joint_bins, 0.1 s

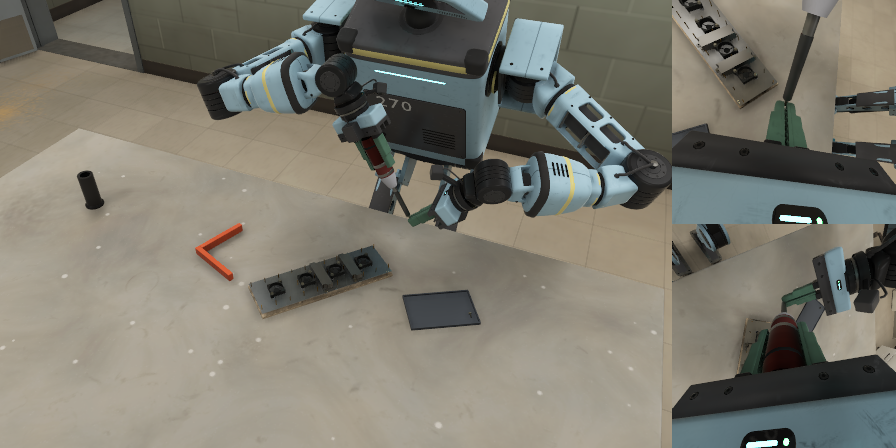R joints 110 27 -67 123 -89 79 -76, 381 16 244, 0 51 -86, 17 85 50, 36. L joints 82 59 -67 130 -90 52 -29, 381 105 115, 1 -71 -70, -100 -2 0, 2. Torso joints 385. Base. Camera 1352 357 921, -70 -32 -64, -42 91 0

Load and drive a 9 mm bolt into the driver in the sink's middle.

128 128 128 128 128 128 128 62 129 127 128 128 129 129 127 0 128 128 128 128
